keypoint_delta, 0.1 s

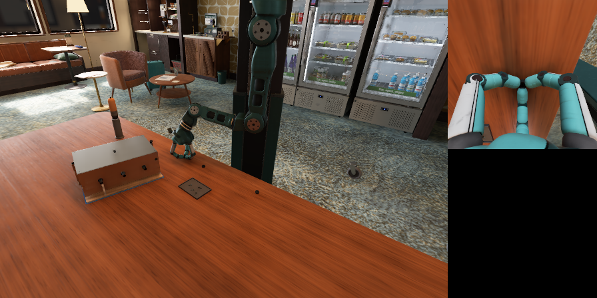R -181 616 980, 0 100 0, 93 0 37, 11, tips 0 -13 135, 12 7 135, -12 7 135. Base. Camera 616, 0 50 87, 100 -1 0

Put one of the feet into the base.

R500493500510500504490500496t500505496i491495493m509495493 B500500500
